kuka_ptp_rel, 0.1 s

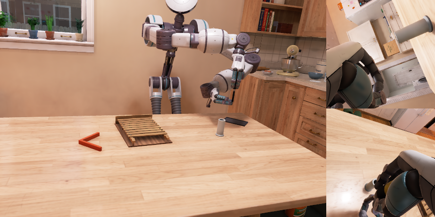R joints 107 6 -85 79 56 -104 104, 780 136 279, -13 4 -99, 79 -60 -13, 21, tips 22 39 152, 34 79 154, 9 81 154. L joints 88 37 -106 106 -35 -83 33, 783 135 168, 77 64 -7, -64 75 -17, 0, tips 24 -51 132, 28 -65 136, 9 -55 82. Torso joints 489. Base. Camera 2050 -702 539, -91 30 -29, 29 96 8

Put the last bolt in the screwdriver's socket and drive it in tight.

R: GRIP(5.9)
